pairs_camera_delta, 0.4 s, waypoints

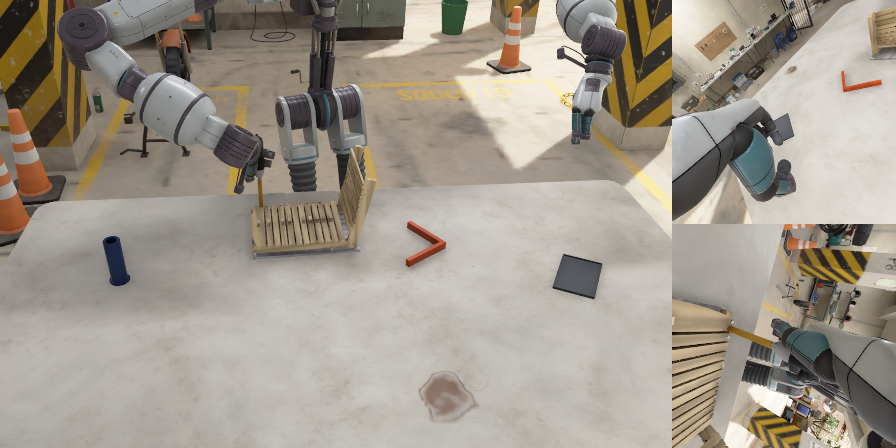R -150 -166 1756, 73 11 67, -63 -25 73, 0, tips 86 117 97, 31 58 100, 7 48 86. L 622 -218 1688, 0 84 54, 32 -51 80, 16, tips 24 -33 133, 26 -84 135, 9 -55 93. Base. Camera 966, 0 -84 -54

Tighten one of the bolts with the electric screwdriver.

R: position x=-1 y=+2 z=+1 rotation rx=+0.5 ry=+0.3 rz=-0.2 thumb thumb_x=-2 thumb_y=+1 thumb_z=+1 index index_x=+0 index_y=+0 index_z=-4 middle middle_x=+1 middle_y=+3 middle_z=-5 | L: position x=+0 y=+0 z=-1 grip=-1 thumb thumb_x=+0 thumb_y=+0 thumb_z=+0 index index_x=+0 index_y=+0 index_z=+0 middle middle_x=+0 middle_y=+0 middle_z=+0 | base forward=+0 left=+0 turn_left=+0.0
